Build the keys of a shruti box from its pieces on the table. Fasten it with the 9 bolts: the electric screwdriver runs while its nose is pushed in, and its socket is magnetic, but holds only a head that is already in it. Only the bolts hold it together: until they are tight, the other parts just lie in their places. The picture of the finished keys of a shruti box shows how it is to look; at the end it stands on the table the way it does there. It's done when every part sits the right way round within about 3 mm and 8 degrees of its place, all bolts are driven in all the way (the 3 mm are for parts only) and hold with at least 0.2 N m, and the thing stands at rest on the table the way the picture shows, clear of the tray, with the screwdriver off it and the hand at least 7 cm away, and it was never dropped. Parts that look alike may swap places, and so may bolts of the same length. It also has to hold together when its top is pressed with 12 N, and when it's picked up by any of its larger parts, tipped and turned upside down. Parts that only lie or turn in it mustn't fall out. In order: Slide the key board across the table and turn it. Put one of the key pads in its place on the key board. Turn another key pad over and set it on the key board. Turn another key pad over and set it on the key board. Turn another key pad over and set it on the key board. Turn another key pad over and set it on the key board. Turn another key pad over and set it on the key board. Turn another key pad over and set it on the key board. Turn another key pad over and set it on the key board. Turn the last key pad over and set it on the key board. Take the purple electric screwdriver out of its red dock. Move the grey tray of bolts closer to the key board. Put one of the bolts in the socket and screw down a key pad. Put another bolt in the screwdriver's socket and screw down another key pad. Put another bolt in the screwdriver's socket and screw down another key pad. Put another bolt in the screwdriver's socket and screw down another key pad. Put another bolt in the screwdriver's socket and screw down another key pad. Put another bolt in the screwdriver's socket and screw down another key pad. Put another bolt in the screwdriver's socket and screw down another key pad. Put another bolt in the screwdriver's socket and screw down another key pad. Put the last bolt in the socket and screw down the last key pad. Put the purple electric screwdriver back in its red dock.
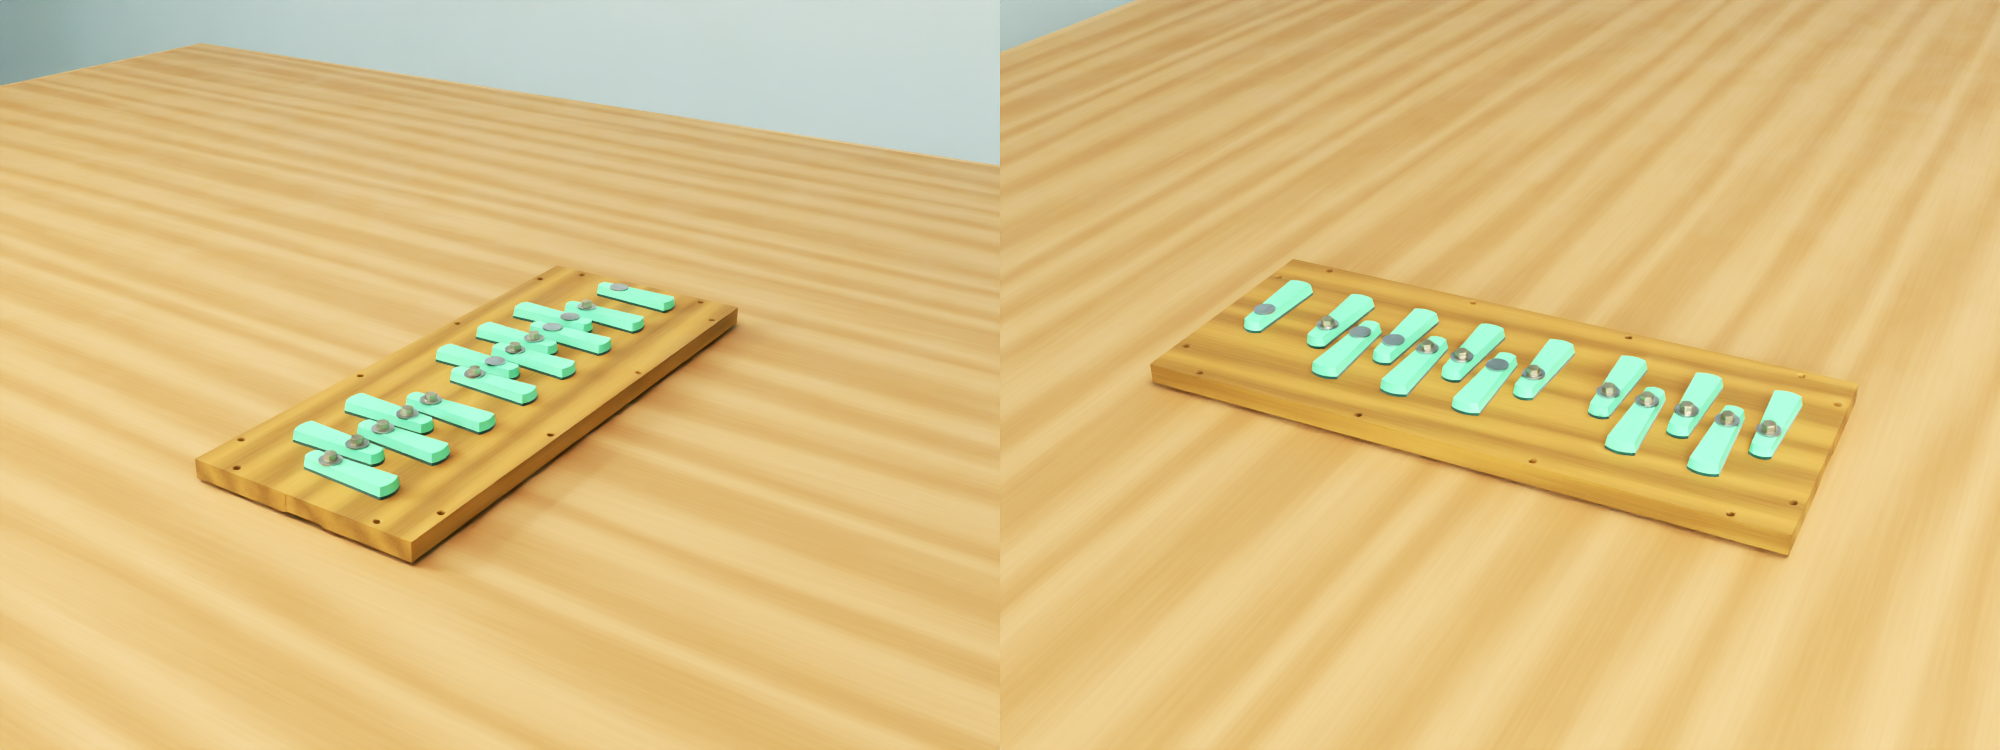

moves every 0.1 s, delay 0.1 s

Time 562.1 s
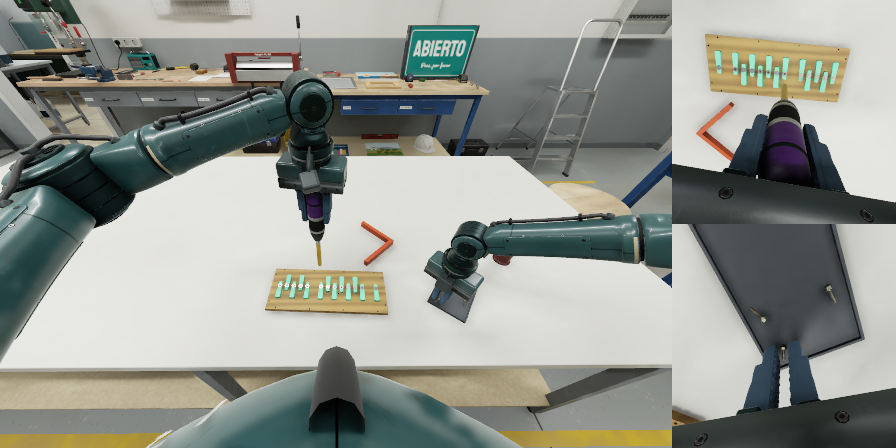C542 R571644329500600499567499426010e616548287 L494582338500600503402500518033e426544309 E500542

hold
hold
R500500500
R500500500500500500490
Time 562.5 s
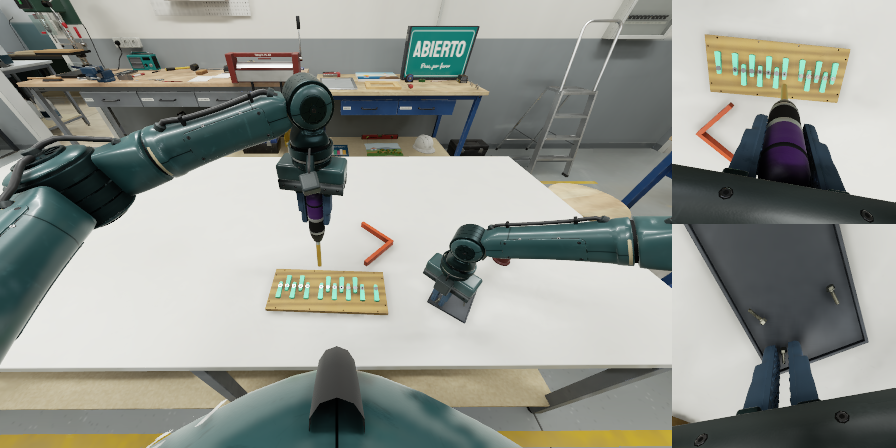C542 R571645329500600499567499426010e616548287 L494582338500600503402500518033e426544309 E500542

hold
hold
hold
R502499501
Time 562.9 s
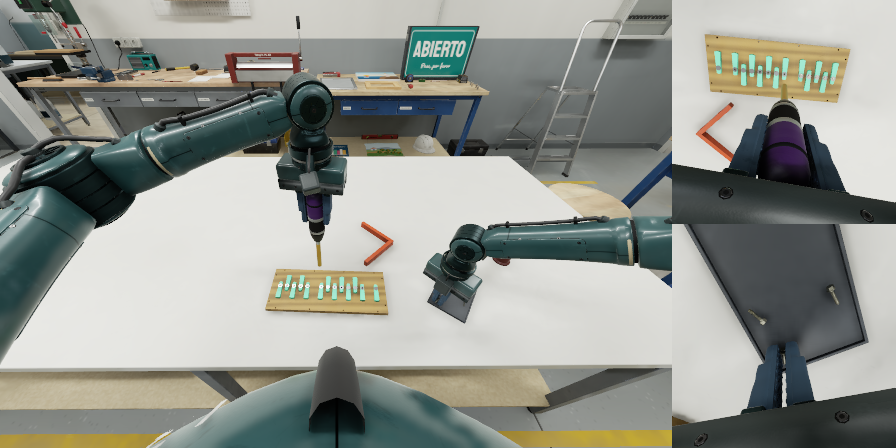C542 R571645329500600499567499426006e616548287 L494582338500600503402500518033e426544309 E500542

R505498502
R507498504
R507500504
R505502502
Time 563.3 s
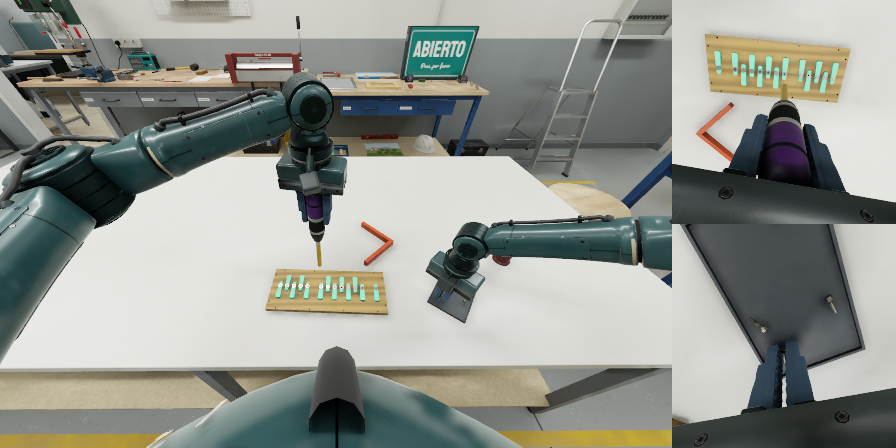C542 R573645330500600499567499426006e617548287 L494582338500600503402500518033e426544309 E500542

hold
R500500500501500500514
R500500500501500500505
R500500500500500500500
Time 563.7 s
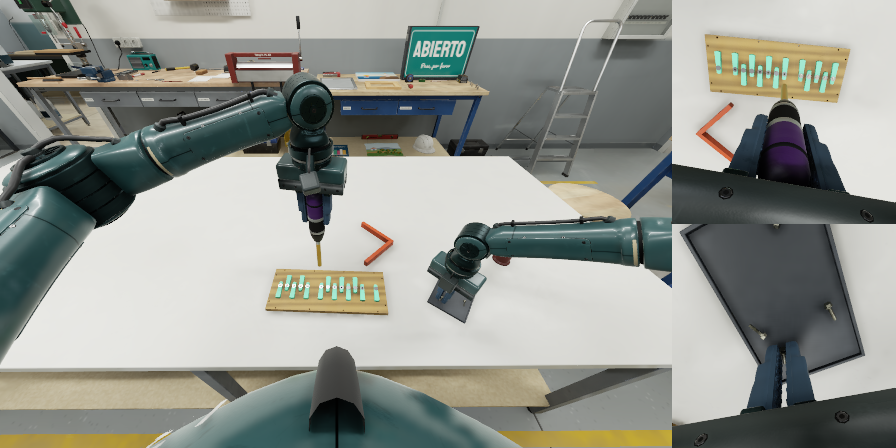C542 R574645331500600500567500426014e617548286 L494582338500600503402500518033e426544309 E500542

hold
hold
R498500498
R496500497
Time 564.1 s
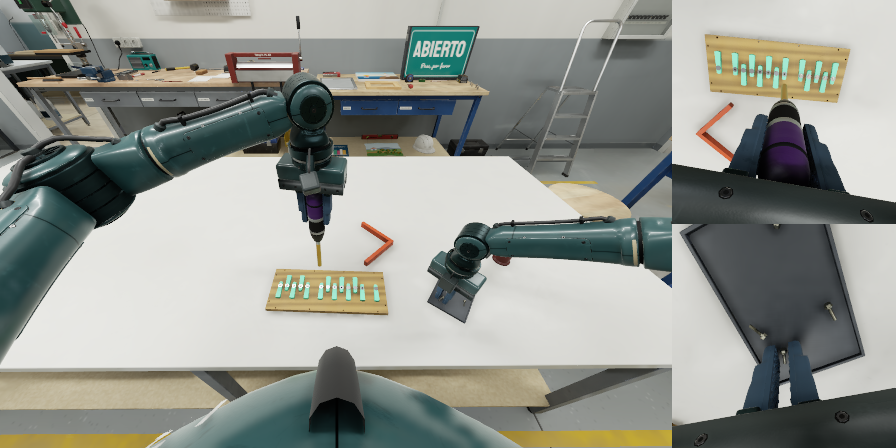C542 R573645330500600500567500426011e617548286 L494582338500600503402500518033e426544309 E500542

R495500496
R496500496
R498501498
R499501499
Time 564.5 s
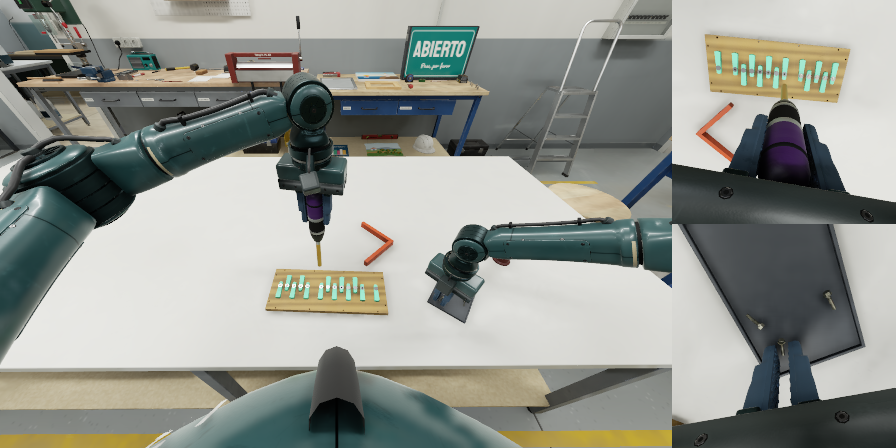C542 R572645329500600500567500426011e617548287 L494582338500600503402500518033e426544309 E500542

hold
R499501499500500500489
hold
hold
hold
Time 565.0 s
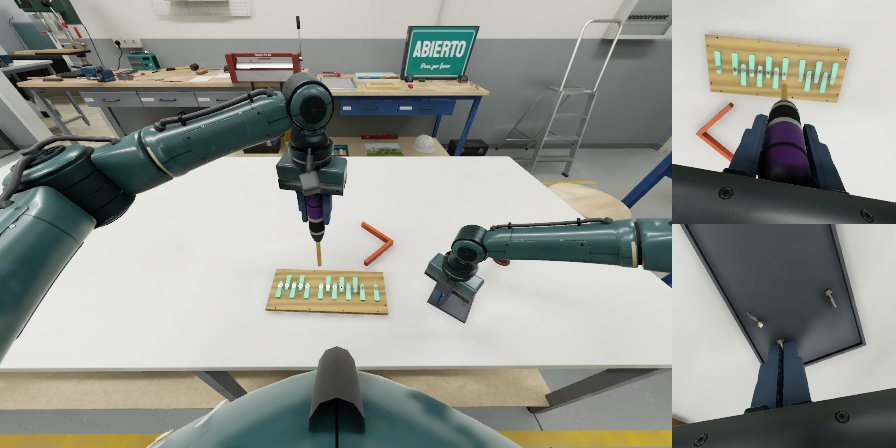C542 R572645329500600500567500426002e617548287 L494582338500600503402500518033e426544309 E500542

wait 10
R501500500
R501496500 L500499499
R500490500500501500500 L500499499499501500500
R497484500500505502500 L499499499
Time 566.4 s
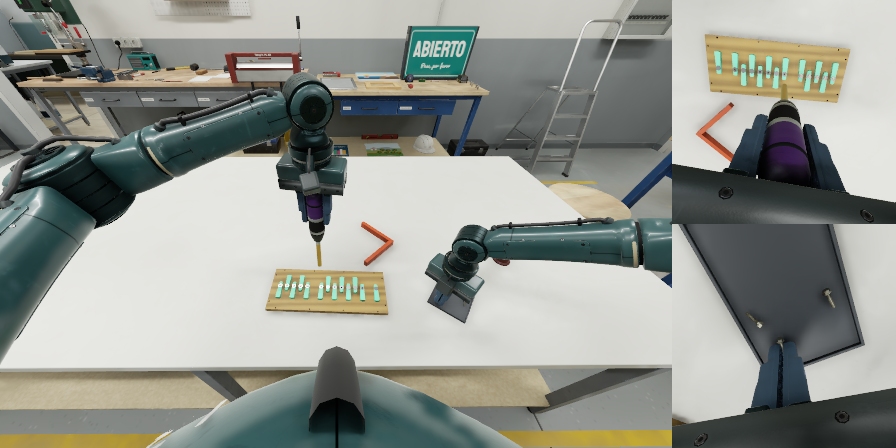C542 R572644329500600500567500426002e618547286 L494582337500600503402500518033e426544309 E500542

R493483501500510504500 L500500499500500500500
R487488502500519508500
R482493502499528511500e504500496 L500499500
R479496501498534513500 Le499496500
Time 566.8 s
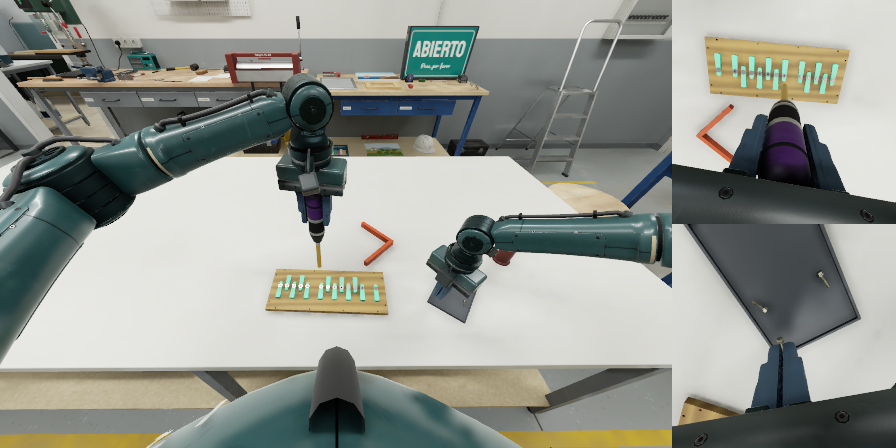C542 R566637329489599501543506410002e620546284 L494582337500600503402500518033e425544309 E500542

R477496502496535515500
R477498502494535516500
R478499502493535515500
R477497503491534515500
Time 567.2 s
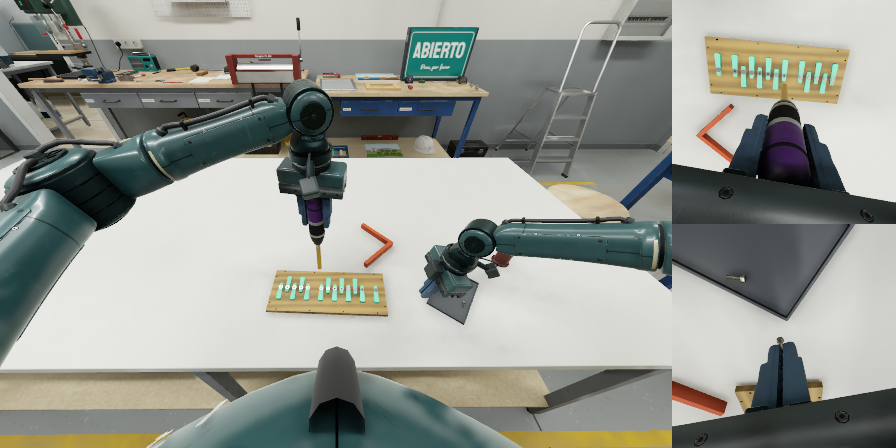C542 R556638330469595505488501401002e621550282 L494584337500600503402500518033e425545309 E500542

R477497502489533516500
R477497502487533517500
R477496503486532517500
R477496503484531517500
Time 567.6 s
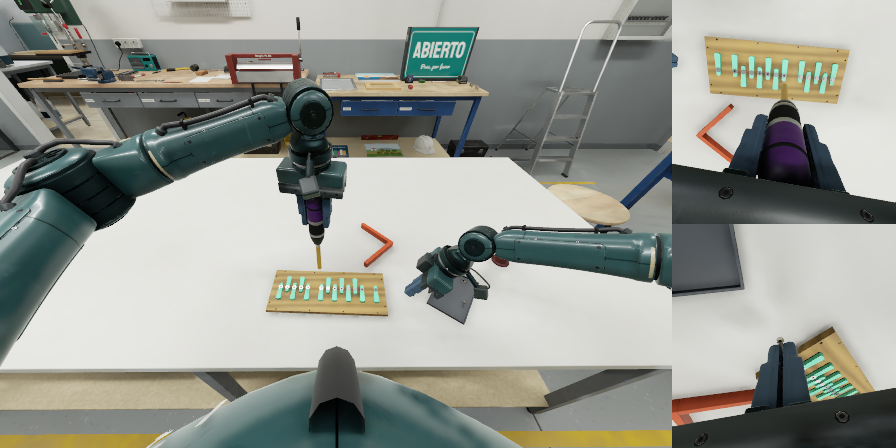C542 R547637331451587507449479417002e621554281 L494584337500600503402500518033e425545309 E500542

R477497502482530517500e499509501
R477497502481528518500
R477495502480527518500
R478495501478526518500
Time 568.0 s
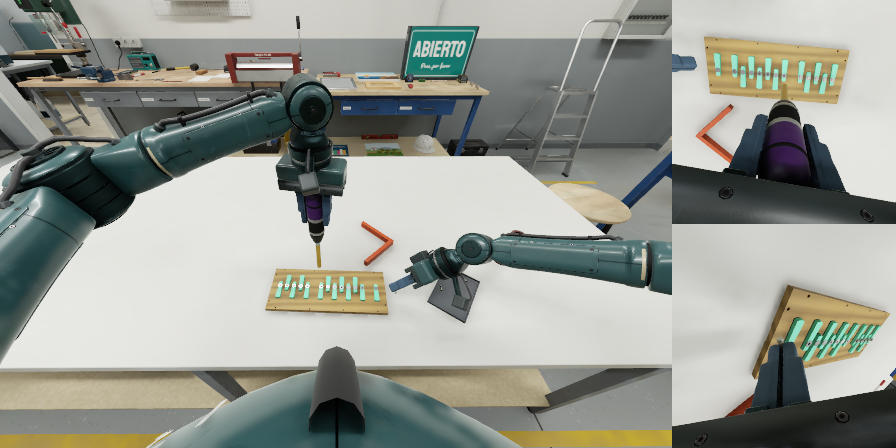C542 R535633332432572511430440463002e621557281 L494582337500600503402500518033e425544309 E500542

R478496501476524518500
R478496502475523518500
R478496502474522519500
R479495503474520519500
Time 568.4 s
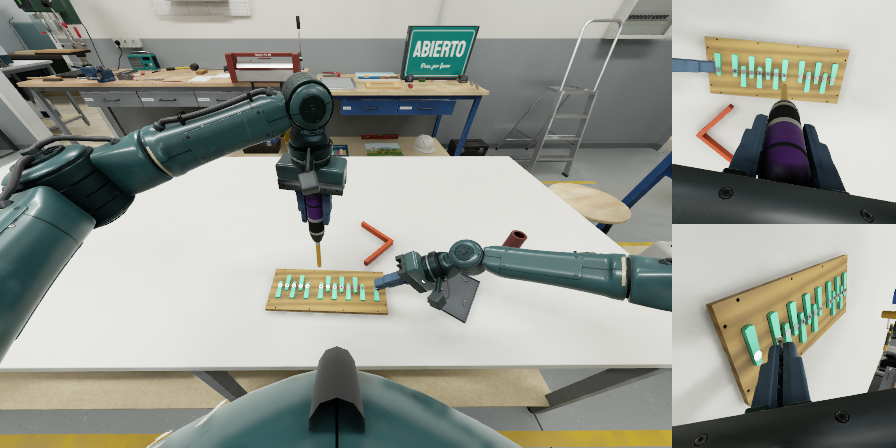C542 R527632333420558513442419509002e619566280 L494582337500600503402500518033e426544309 E500542

R479495502473518519500e493532491
R479495502471516519500e491539487
R480496502471515519500e489539486
R480495502470513519500e486537487
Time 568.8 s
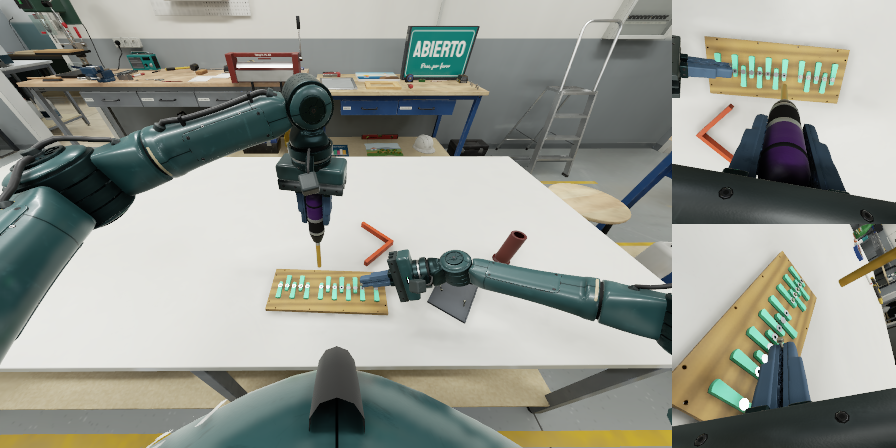C542 R517630334409539515475421556002e615581276 L494582337500600503402500518033e425544309 E500542

R479495502469512520500e482537486 Le499496500
R479495502468510520500e478536486
R479494502468508520500e475535487
R480494502469505519500e473532488
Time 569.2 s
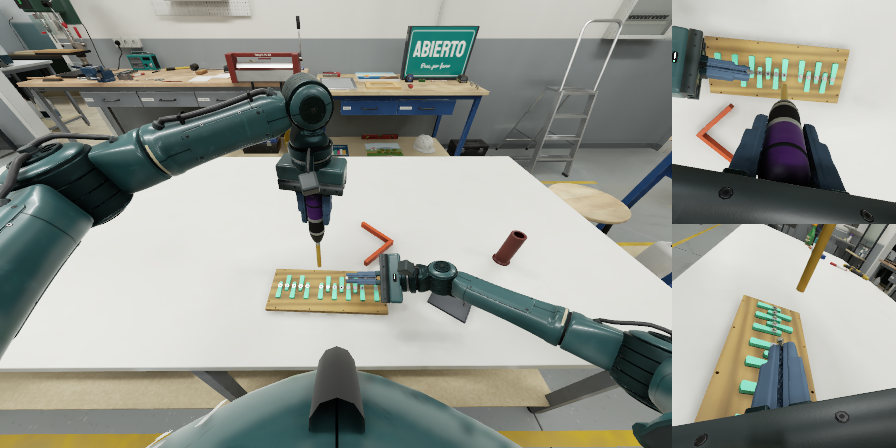C542 R508627335403518516507455589002e605597270 L494582337500600503402500518033e425543309 E500542

R480495503471503518500e472528490
R480496503477502514500e473521494
R480498503485502509500
R484499502493501504500
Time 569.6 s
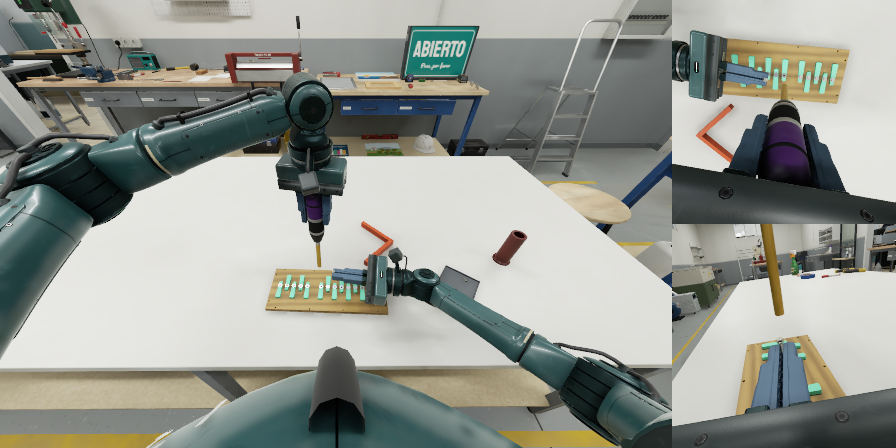C542 R498625337402500517517498598002e594606268 L494582337500600503402500518033e425543309 E500542

R489500501
R495500501
R498500500
hold
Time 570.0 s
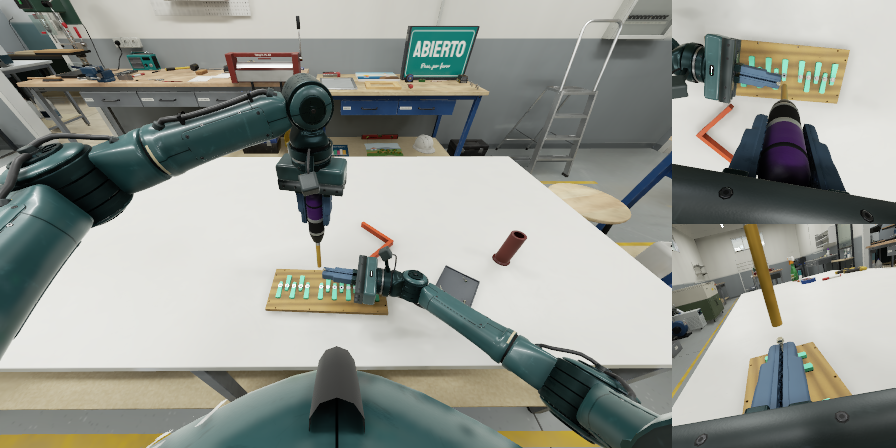C542 R495625337402500517517500598002e592607269 L494582337500600503402500518033e425543309 E500542

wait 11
R499499500
R498499500
R496498501
R496497501
